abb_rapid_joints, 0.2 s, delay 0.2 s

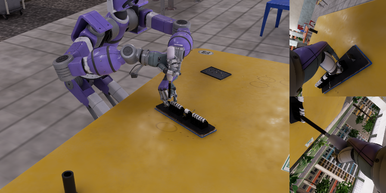R joints 92 76 -45 110 -139 27 134, 654 -356 296, 90 -42 -6, 42 91 -6, 0, tips 35 65 102, 20 41 65, 6 40 65, -10 38 58. L joints 120 -3 -91 70 91 -53 -46, 541 -209 57, 37 0 -93, 31 94 13, 17, tips 15 -25 125, 15 -69 125, 6 -43 74, -10 -40 66. Torso joints 291. Base. Camera 1275 -1522 905, -49 73 -48, 84 54 -3
T_ROB_R: MoveAbsJ [91.6,75.5,-45.3,110.4,-139.3,26.7,133.8], vmax, fine, tool0;
T_ROB_R: g_MoveTo 0.0;
T_ROB_R: Set_thumb [34.6,64.7,101.8];
T_ROB_R: Set_index [20.2,40.5,64.5];
T_ROB_R: Set_middle [5.6,40.1,64.5];
T_ROB_R: Set_ring [-9.7,37.7,58.5];
T_ROB_L: MoveAbsJ [120.3,-2.6,-91.2,69.5,90.8,-52.6,-45.9], vmax, fine, tool0;
T_ROB_L: g_MoveTo 16.5;
T_ROB_L: Set_thumb [15.3,-24.6,124.5];
T_ROB_L: Set_index [15.2,-69.1,125.4];
T_ROB_L: Set_middle [6.3,-43.2,73.9];
T_ROB_L: Set_ring [-9.9,-40.2,65.7];
Set_torso [290.8];
Set_base [0.0,0.0,0.0];

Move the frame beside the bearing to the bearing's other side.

T_ROB_R: MoveAbsJ [91.9,75.6,-45.4,110.4,-138.7,27.0,133.6], vmax, fine, tool0;
T_ROB_R: Set_thumb [34.3,65.2,101.4];
T_ROB_R: Set_index [21.1,47.4,58.4];
T_ROB_R: Set_middle [5.3,47.3,59.4];
T_ROB_R: Set_ring [-10.0,41.5,55.4];
T_ROB_L: MoveAbsJ [123.6,-2.1,-88.7,72.0,91.7,-55.8,-43.5], vmax, fine, tool0;
T_ROB_L: g_MoveTo 16.4;
T_ROB_L: Set_thumb [15.2,-24.0,124.5];
T_ROB_L: Set_index [15.1,-68.3,125.4];
T_ROB_L: Set_middle [6.2,-43.3,74.2];
T_ROB_L: Set_ring [-9.9,-40.2,65.8];
Set_base [0.0,0.1,0.0];
